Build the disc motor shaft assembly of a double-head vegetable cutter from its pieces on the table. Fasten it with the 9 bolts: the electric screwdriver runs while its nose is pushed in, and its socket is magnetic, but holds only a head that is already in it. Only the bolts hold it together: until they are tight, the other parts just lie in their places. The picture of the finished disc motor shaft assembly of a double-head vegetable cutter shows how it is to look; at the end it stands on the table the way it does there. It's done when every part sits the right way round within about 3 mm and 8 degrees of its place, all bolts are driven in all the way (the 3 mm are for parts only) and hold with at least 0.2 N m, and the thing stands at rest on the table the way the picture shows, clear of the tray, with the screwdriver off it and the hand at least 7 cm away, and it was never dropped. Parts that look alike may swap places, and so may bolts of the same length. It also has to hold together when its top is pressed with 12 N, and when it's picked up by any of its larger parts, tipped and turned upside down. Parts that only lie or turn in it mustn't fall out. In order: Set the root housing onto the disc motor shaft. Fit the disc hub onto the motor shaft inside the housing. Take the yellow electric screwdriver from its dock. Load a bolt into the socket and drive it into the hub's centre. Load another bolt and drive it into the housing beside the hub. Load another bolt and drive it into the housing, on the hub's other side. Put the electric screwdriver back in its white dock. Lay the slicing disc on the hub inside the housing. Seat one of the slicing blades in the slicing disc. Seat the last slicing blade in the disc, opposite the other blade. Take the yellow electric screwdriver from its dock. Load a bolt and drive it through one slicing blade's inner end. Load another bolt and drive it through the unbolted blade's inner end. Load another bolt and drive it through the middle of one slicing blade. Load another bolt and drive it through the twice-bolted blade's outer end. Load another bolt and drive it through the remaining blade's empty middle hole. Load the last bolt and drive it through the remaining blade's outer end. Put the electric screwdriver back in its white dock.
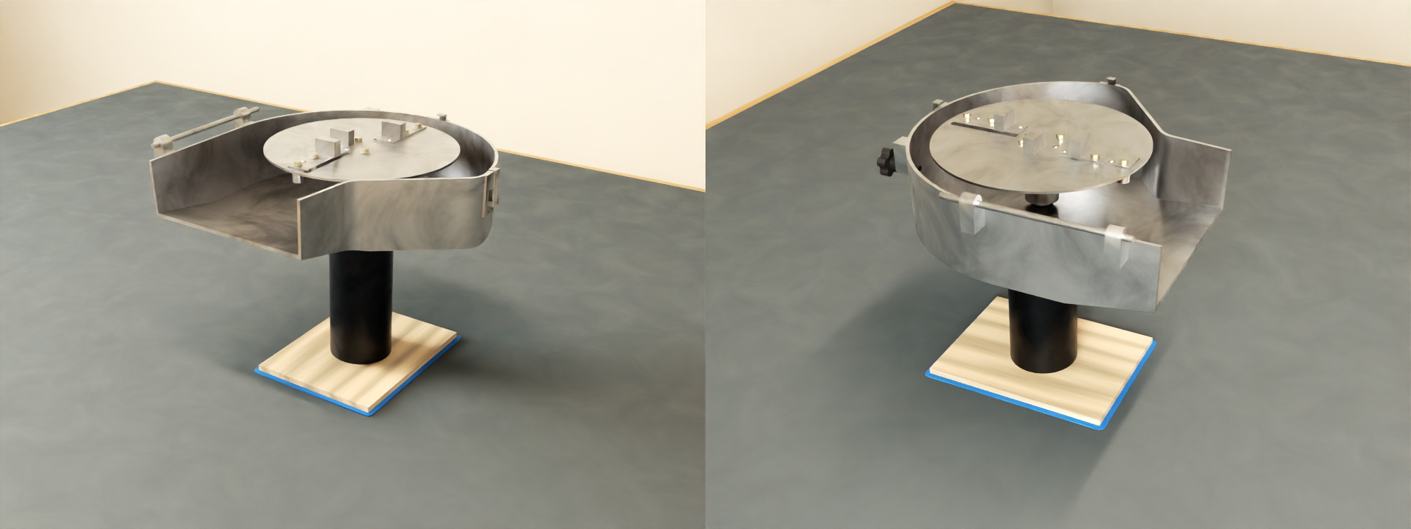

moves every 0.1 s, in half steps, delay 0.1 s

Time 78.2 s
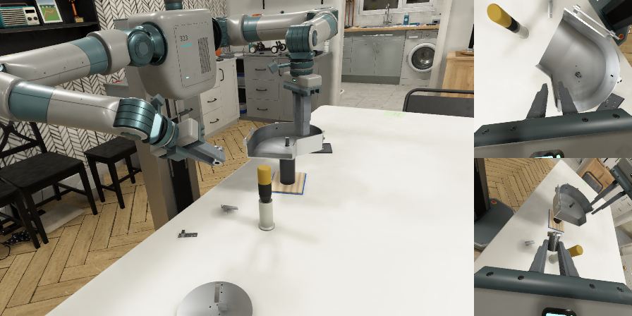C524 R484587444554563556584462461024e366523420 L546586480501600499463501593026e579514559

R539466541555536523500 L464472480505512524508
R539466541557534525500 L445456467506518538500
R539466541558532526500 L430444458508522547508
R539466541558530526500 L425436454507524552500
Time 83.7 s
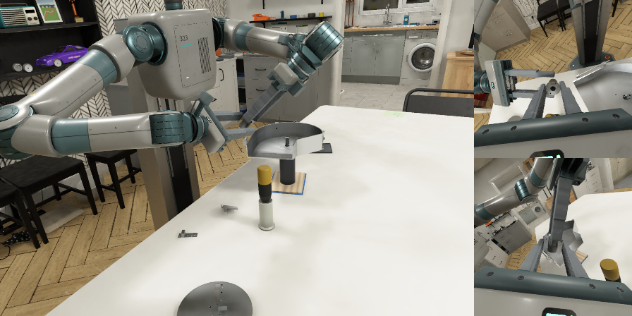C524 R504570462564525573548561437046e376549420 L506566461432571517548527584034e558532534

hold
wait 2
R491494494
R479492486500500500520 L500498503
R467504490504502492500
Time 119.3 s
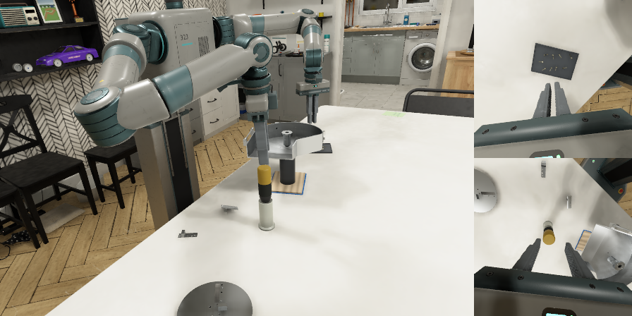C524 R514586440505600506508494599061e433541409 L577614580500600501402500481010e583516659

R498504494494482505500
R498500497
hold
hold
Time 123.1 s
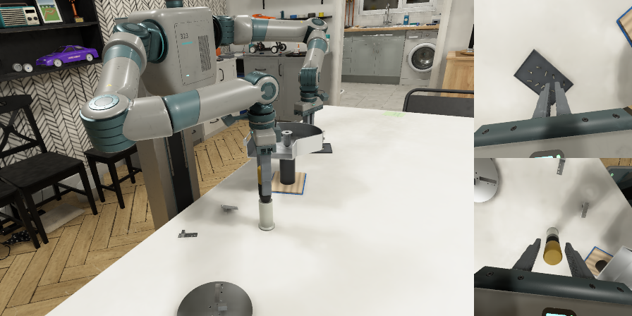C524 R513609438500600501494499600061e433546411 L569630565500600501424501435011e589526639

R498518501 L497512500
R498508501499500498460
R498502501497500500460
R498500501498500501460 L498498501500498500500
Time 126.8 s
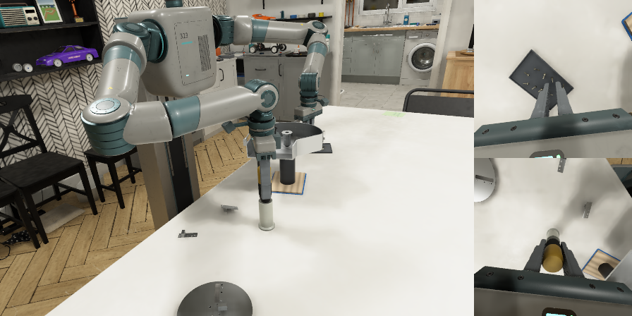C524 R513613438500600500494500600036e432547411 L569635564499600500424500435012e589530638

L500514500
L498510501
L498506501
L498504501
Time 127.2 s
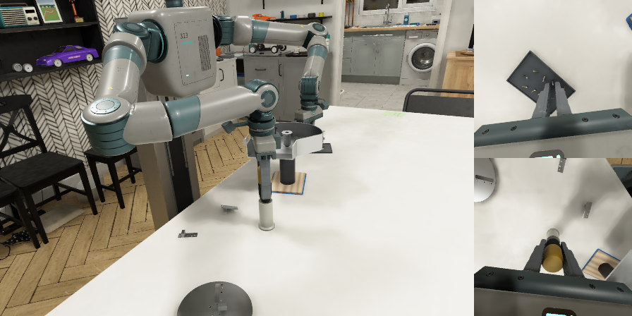C524 R513613438500600500494500600036e432547411 L570638564500600500423500436012e589531637

L498504501
hold
L498502501
hold
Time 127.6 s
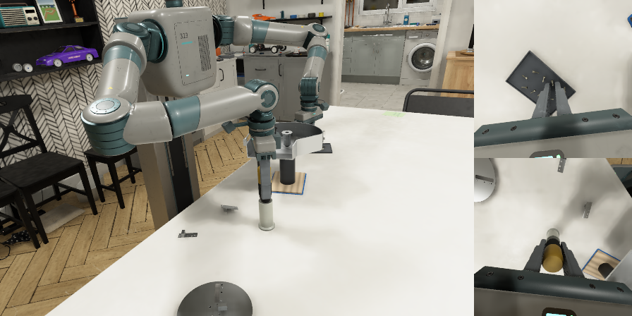C524 R513613438500600500494500600036e432547411 L570639563500600500423500436012e589532637

hold
hold
hold
hold
L498500501500500500488
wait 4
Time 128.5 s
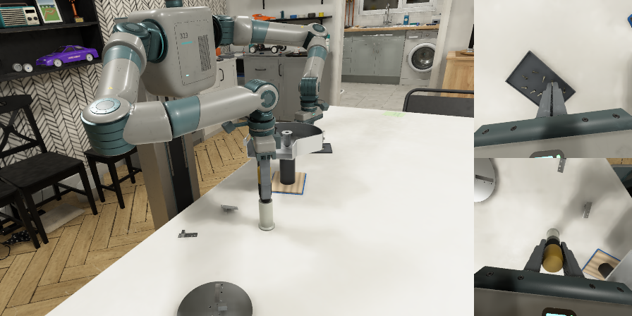C524 R513613438500600500494500600036e432547411 L570638563500600500423500436002e589532637

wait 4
L498492501
L498480501
L497464500495506504500
L495454496487516510500
L492450493478528517500
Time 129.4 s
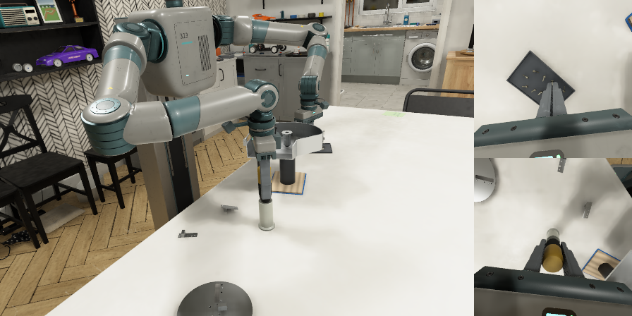C524 R513613438500600500494500600036e432547411 L570636563500600500423500436002e589531637

L491450492470538523500e484468565
L489450488462546526500
L489450486458550527500
L488450484454550525500
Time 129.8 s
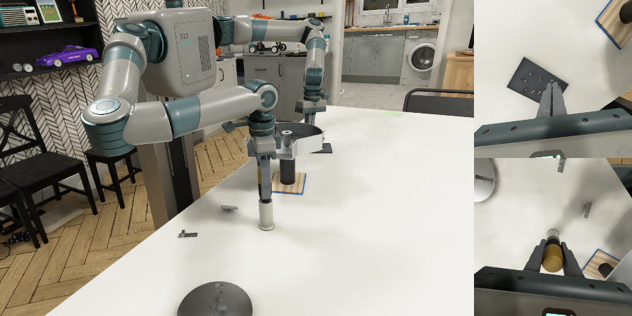C524 R513613438500600500494500600036e432548411 L568628562488598487413483453002e587526648

L488448484451548522500
L488448484448546517500
L486446485447544516500
L488446484444544513500
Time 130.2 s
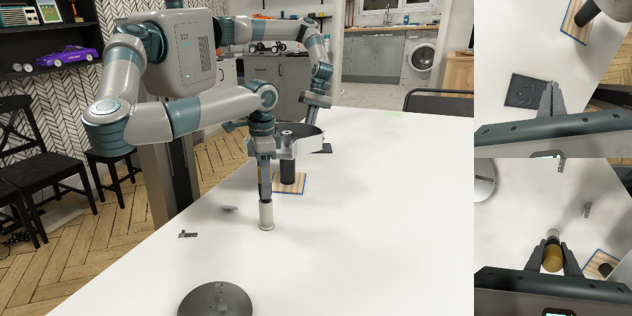C524 R513613438500600500494500600036e432548411 L566620560469590468408463485002e582525659

L488444484441542512500
L489444483440540511500
L489444486438536507500
L489444486436534506500
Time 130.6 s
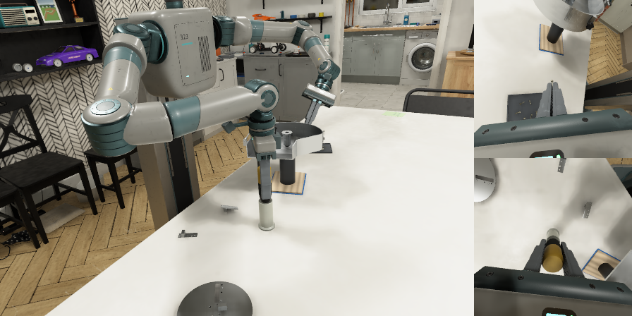C524 R513613438500600500494500600036e432548411 L565612557453574452412457520002e578529666

L489442486434530505500e484532512
L489442486432528504500
L490442487431526502500
L489442489430522501500
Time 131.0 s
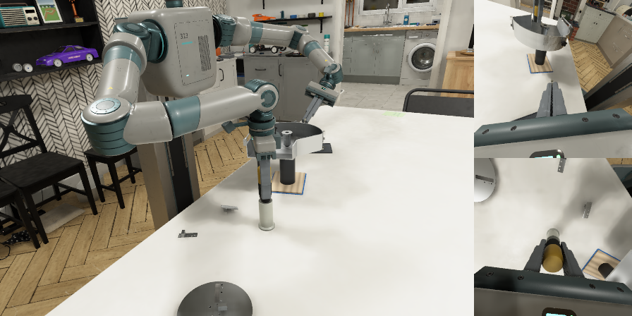C524 R513613438500600500494500600036e432547411 L563603554441552439420467549002e575534669

L490440487430520501500
L492444489437514500500
L493454490447512500500
L495468496463506498500
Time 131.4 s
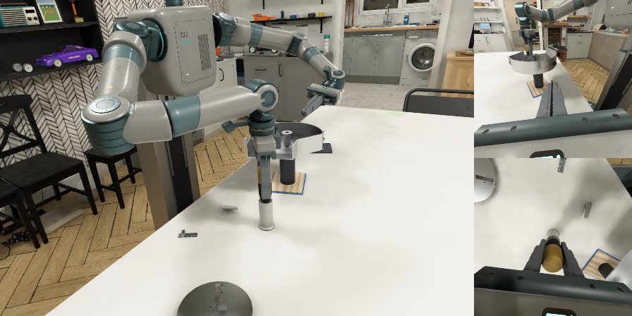C524 R513613438500600500494500600036e432547411 L562594552433527431427489567002e573541669

L496482498479504499500
hold
hold
hold
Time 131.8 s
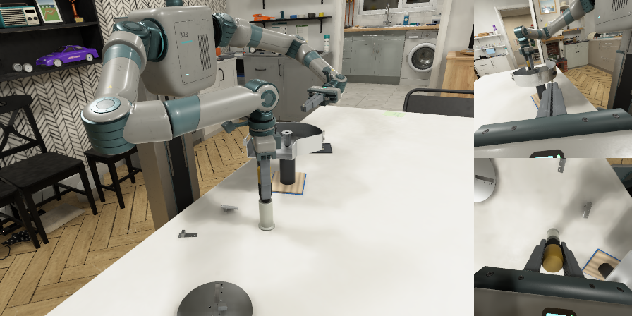C524 R513613438500600500494500600036e432547411 L562590552431516429429500570002e572544669

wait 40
R498496501
R498490501
R500480503
R500466503
R498456501
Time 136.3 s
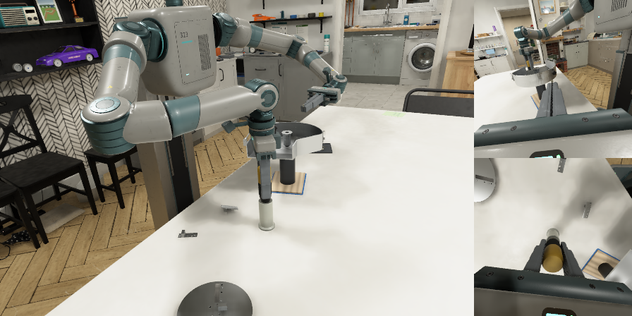C524 R513612438500600500494500600036e432547411 L562590552431516430429500570002e572544669

R498454501
R497454500
R497456500
R497456500
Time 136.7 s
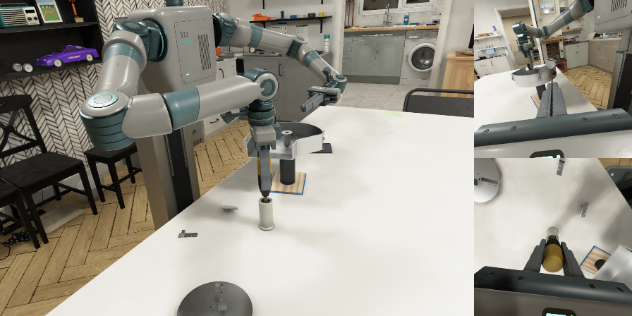C524 R513605438501600500494500600036e433544410 L562590552431516429429500570002e572544669

R497456502
R498456501
R498454501
R498456501
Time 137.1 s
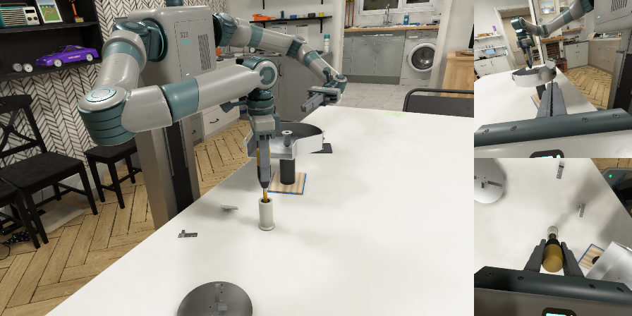C524 R513599438501600500494500600036e433541410 L562590552431516430429500570002e572544669

R498456501
R498454501
R501450504500498500500
R505440516500496500500e525468496
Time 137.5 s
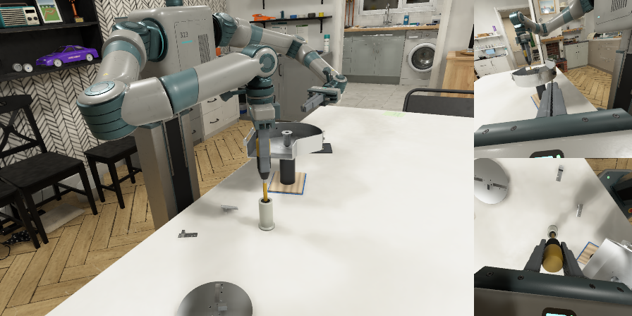C524 R513592438501600500494500600036e434538409 L562590552431516430429500570002e572544669

R516422538500490500500e542436496 Le505498496
R525406559500484500500e560414497
R534396577500480500500e576404505 Le505496496
R538400589500480500500e584404514
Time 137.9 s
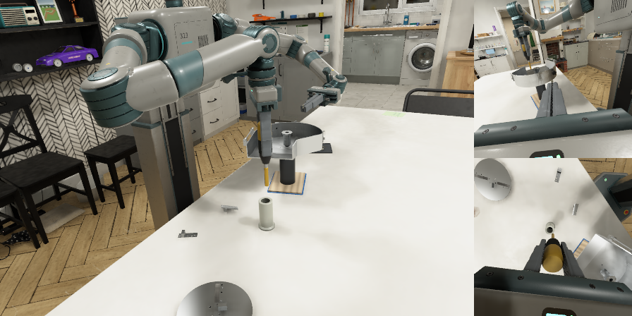C524 R515581443501600500489500599036e439530408 L562590552431516430429500570002e573544669

R541406597500478500500e590408522 Le504496495
R542418601500480500500e593408530
R543430608500478500500
R545432612500480500500
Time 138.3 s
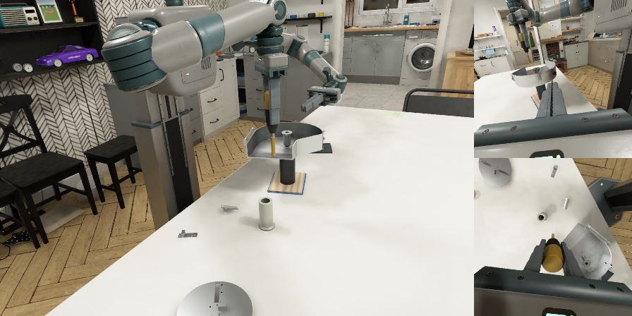C524 R522566458500600500477500597036e453515411 L562590552431516430429500570002e573543668

R547440615500480500500e606450553
R549450616502480499500e602436558
R548458619502480499500e599434563
R549464621502478499500
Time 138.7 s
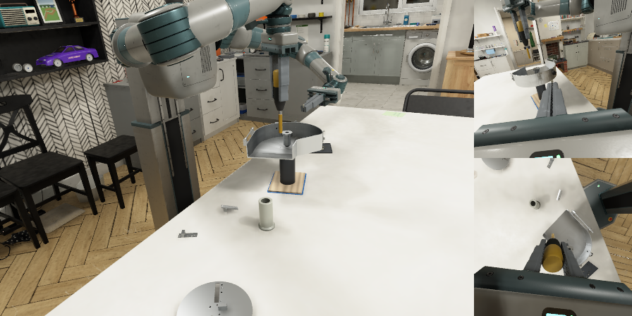C524 R530557476500600500466500594036e470505419 L562590552431516430429500570002e573544669

R549470624502478499500
R552476624502478499500
R553480626502480499500
R553486626500480500500
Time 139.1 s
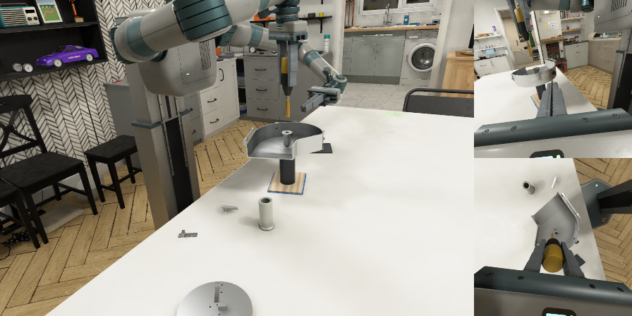C524 R539552496500600500455500589036e486497431 L562590552431516430429500570002e573543668

R552490627500480500500
R550492625502480499500
R552496627500480497500
R552500627500480497500
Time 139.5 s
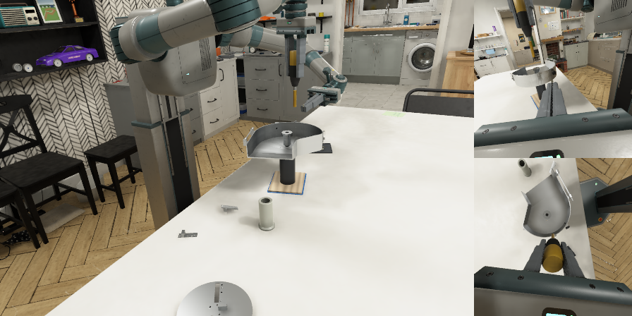C524 R548550517499600500445500584036e502495447 L562590552431516430429500570002e573543668

R552502627500478497500
R549506621502480499500
R545510609502482499500
R537516588502486499500
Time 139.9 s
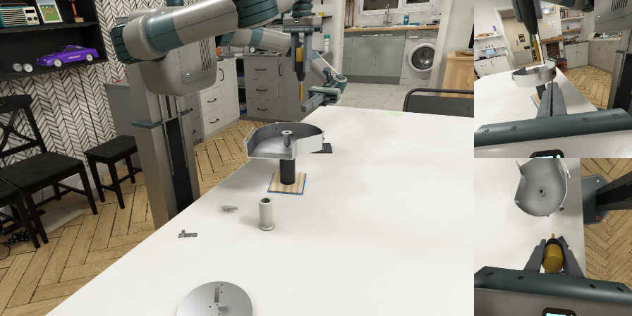C524 R557551537499600500436500577036e514495466 L562590552431516430429500570002e573543668

R521518554500490497500
R508514524
hold
R496502498
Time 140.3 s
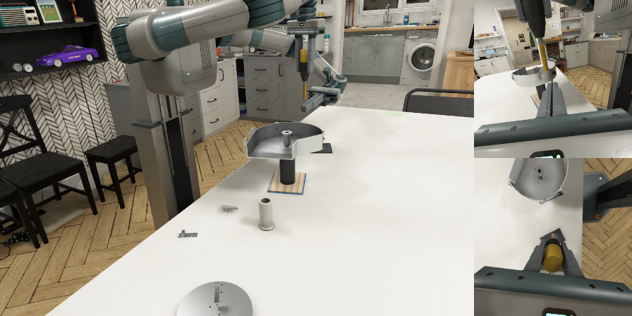C524 R562554549500600500431500572036e518496476 L562590552431516429429500570002e573543668

hold
hold
hold
hold
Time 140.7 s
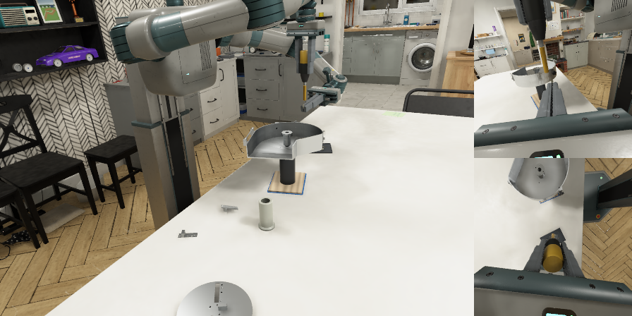C524 R562555549500600500431500572036e518497476 L562590552431516430429500570002e573543668

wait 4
R497498502
R494506509
R494514515
R493518518
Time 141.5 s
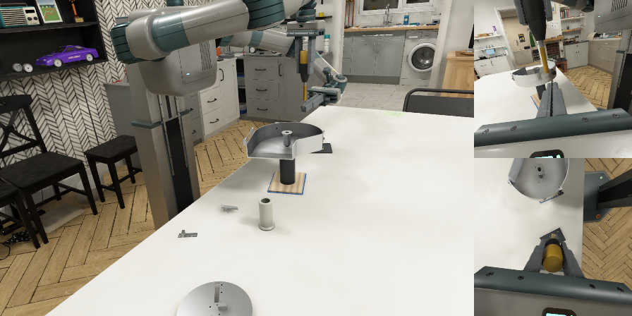C524 R562555549500600500431500572036e519497476 L562590552431516430429500570002e573543668

R495516516
R496512511
R496508505 L497496500
R498504501
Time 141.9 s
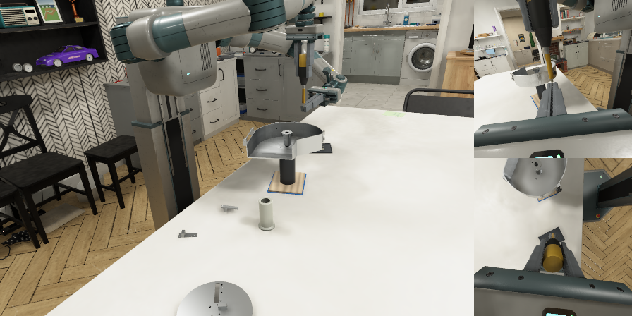C524 R562559552500600500431500572036e520499478 L562590552431516430429500570002e573543668

R498502501
R497500502
R494498502
R492498499
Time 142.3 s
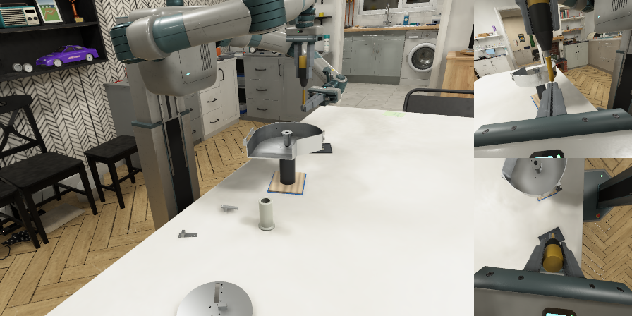C524 R562560552500600500431500572036e520499479 L562590552431516430429500570002e573543668

hold
R495498494
R499498496
R500498500
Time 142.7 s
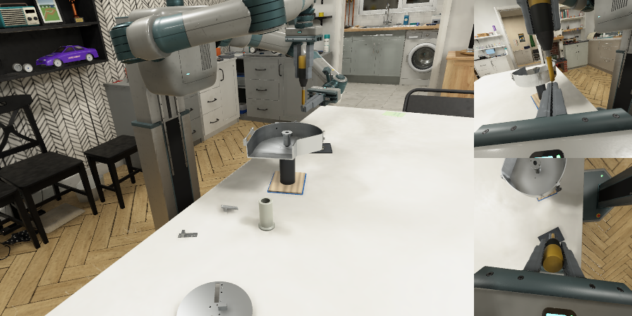C524 R561560552500600500431500572036e520500478 L562590552431516430429500570002e573543668

hold
hold
R495498504
R493498500
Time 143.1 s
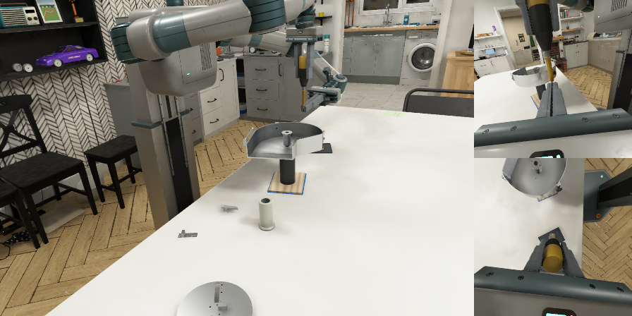C524 R562560552500600500431500572036e520499479 L562590552431516430429500570002e573543668

R494498499
R496498498
R497498500503484500500
R497498500503452500500
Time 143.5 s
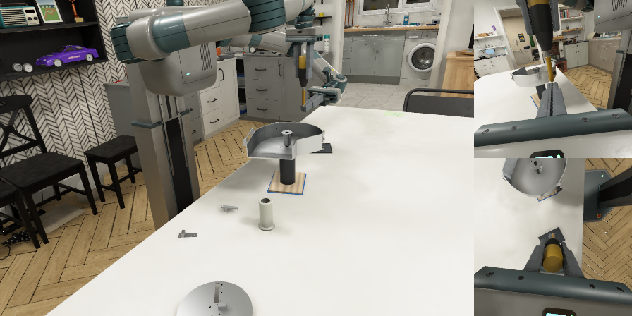C524 R562560552501600500431501572036e520499478 L562590552431516430429500570002e573543668

R497498500502420499500
R497498500502400499500
R497498500500392500500
R497498500501390502500
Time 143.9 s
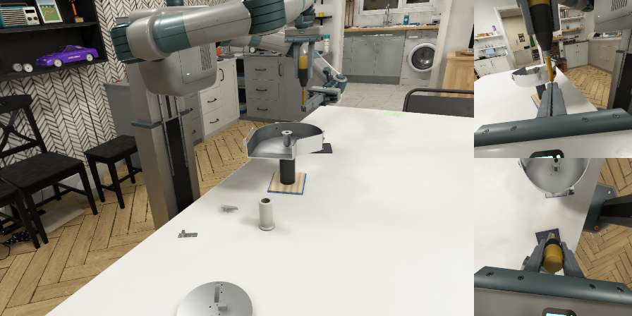C524 R562560552501600500410501544036e520500478 L562590552431516430429500570001e573543668

R497500500501388502500
R497500500503388500500
R497500500502388499500
R496500501502388499500
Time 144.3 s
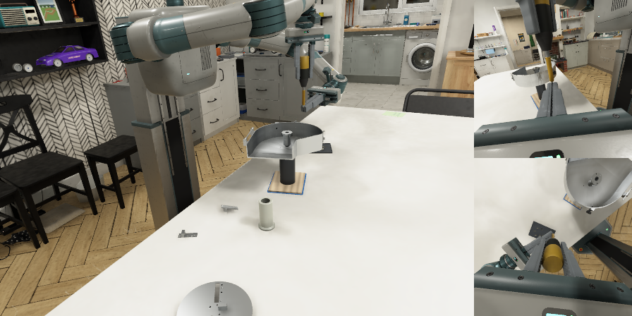C524 R562560552500600501401500483036e520502478 L562590552431516430429500570001e573543668

R497500502500404500500
R497498502501438502500
hold
hold
